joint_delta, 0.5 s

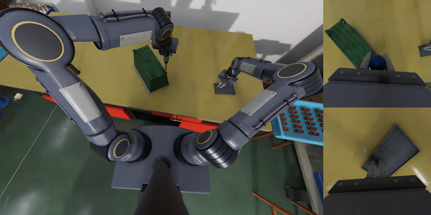R joints 37 51 20 75 -42 55 -135, 526 -423 775, 0 0 -100, -71 -70 0, 9. L joints -19 30 20 90 -46 52 41, 530 -3 1050, 47 -12 -87, -26 -97 0, 35. Torso joints 481. Base. Camera 32 1 1470, 39 2 -92, 5 -100 0

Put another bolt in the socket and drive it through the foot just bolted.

R500500500500500500500501 L502499499504499496501465
